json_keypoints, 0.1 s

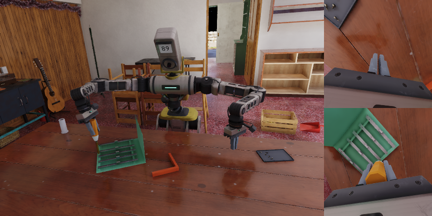R 526 -317 930, 1 26 -97, 100 -2 0, 33. L 380 385 818, -1 0 -100, 73 -68 0, 5. Base. Camera 1347 304 1417, -89 -27 -37, -26 96 -6
{"right": {"points": [524.7, -348.3, 1045.9, 499.6, -316.9, 929.8, 552.1, -317.9, 930.1]}, "left": {"points": [381.4, 385.4, 938.0, 389.7, 376.3, 818.0, 371.0, 393.6, 818.1]}, "base": [0.0, 0.0, 0.000]}

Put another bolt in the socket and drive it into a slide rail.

{"right": {"points": [524.5, -348.0, 1046.7, 504.3, -316.6, 930.7, 546.9, -317.5, 930.9]}, "left": {"points": [379.2, 418.4, 936.0, 390.9, 411.9, 815.9, 365.7, 423.4, 816.1]}}
